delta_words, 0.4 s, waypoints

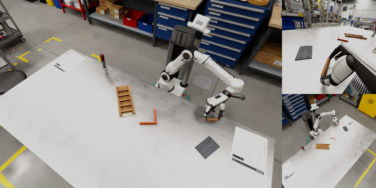R 534 1037 599, -8 86 -51, -99 -12 -5, 59, tips 22 11 177, 21 118 178, 9 64 89, -14 61 80, -31 60 72. Base. Camera 1847, 0 78 63, 100 0 0

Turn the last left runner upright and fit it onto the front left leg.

R right 1 up 1 near 2 tipaway 10 ccw 10 tipleft 9 close 15t500516500i501485499m500499501r500500500l500499500 B500500500
